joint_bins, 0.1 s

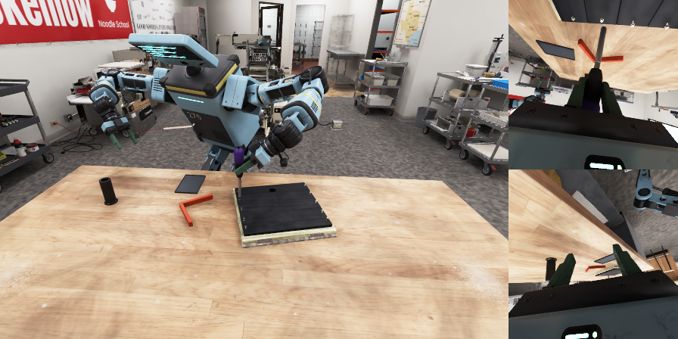R joints -40 117 62 121 -60 46 131, 438 -180 115, 0 62 -79, -100 0 0, 70. L joints 54 113 -45 104 -16 54 86, 416 473 171, 39 -66 -64, 86 50 0, 29. Torso joints 342. Base. Camera 1051 961 594, -73 -49 -47, -56 83 1

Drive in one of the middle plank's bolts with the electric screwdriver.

128 128 128 128 128 128 128 162 124 124 135 120 125 133 131 0 128 128 128 128
